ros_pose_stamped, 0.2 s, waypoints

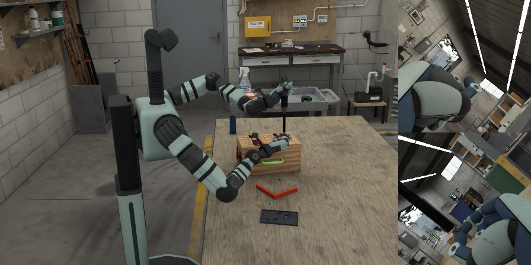R 612 -64 240, 61 75 26, 77 -63 3, 0, tips 16 34 90, 16 45 91, 6 38 53, -8 36 47. L 642 -99 466, 70 -65 30, -60 -76 -25, 0, tips 33 -53 86, 17 -30 65, 5 -27 62, -7 -25 57. Base. Camera -135 -1635 892, 20 92 -34, 97 -23 -5
right_pose: {position: {x: 0.6124, y: -0.0638, z: 0.2401}, orientation: {x: -0.546, y: -0.271, z: -0.720, w: 0.331}}
right_gripper: {position: 0.0000}
right_thumb: {thumb_x: 0.0157, thumb_y: 0.0340, thumb_z: 0.0897}
right_index: {index_x: 0.0157, index_y: 0.0453, index_z: 0.0911}
right_middle: {middle_x: 0.0056, middle_y: 0.0376, middle_z: 0.0529}
right_ring: {ring_x: -0.0083, ring_y: 0.0361, ring_z: 0.0471}
left_pose: {position: {x: 0.6416, y: -0.0987, z: 0.4657}, orientation: {x: 0.518, y: -0.285, z: 0.783, w: 0.193}}
left_gripper: {position: 0.0000}
left_thumb: {thumb_x: 0.0327, thumb_y: -0.0533, thumb_z: 0.0862}
left_index: {index_x: 0.0166, index_y: -0.0299, index_z: 0.0651}
left_middle: {middle_x: 0.0048, middle_y: -0.0271, middle_z: 0.0618}
left_ring: {ring_x: -0.0074, ring_y: -0.0250, ring_z: 0.0567}
base: {forward: 0.0000, left: 0.0000, turn_left: 0.000}

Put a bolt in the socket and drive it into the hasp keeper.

right_pose: {position: {x: 0.6125, y: -0.0626, z: 0.2413}, orientation: {x: -0.502, y: -0.279, z: -0.752, w: 0.324}}
right_gripper: {position: 0.0004}
right_thumb: {thumb_x: 0.0159, thumb_y: 0.0400, thumb_z: 0.0859}
right_index: {index_x: 0.0170, index_y: 0.0407, index_z: 0.0880}
right_middle: {middle_x: 0.0056, middle_y: 0.0374, middle_z: 0.0531}
right_ring: {ring_x: -0.0083, ring_y: 0.0356, ring_z: 0.0475}
left_pose: {position: {x: 0.6409, y: -0.0982, z: 0.4670}, orientation: {x: 0.520, y: -0.286, z: 0.782, w: 0.193}}
left_thumb: {thumb_x: 0.0283, thumb_y: -0.0635, thumb_z: 0.0799}
left_index: {index_x: 0.0175, index_y: -0.0365, index_z: 0.0429}
left_middle: {middle_x: 0.0046, middle_y: -0.0380, middle_z: 0.0442}
left_ring: {ring_x: -0.0064, ring_y: -0.0368, ring_z: 0.0425}
base: {forward: -0.0001, left: 0.0002, turn_left: 0.000}
